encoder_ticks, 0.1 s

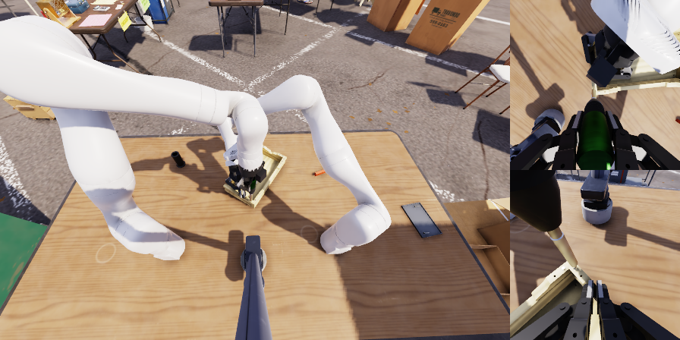R joints 29 62 -32 74 -1 83 -43, 269 43 840, -68 -13 -72, -18 98 0, 5. L joints 34 18 -36 106 12 60 -124, 233 1 983, -1 0 -100, 76 -65 -1, 34. Camera -90 -2 1573, 54 -2 -84, -3 -100 0
2378,2756,1689,2886,2037,2993,1559,5,2429,2253,1634,3252,2182,2734,637,34

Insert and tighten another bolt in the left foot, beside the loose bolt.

2378,2758,1689,2888,2037,2989,1560,7,2429,2253,1634,3250,2182,2735,638,0
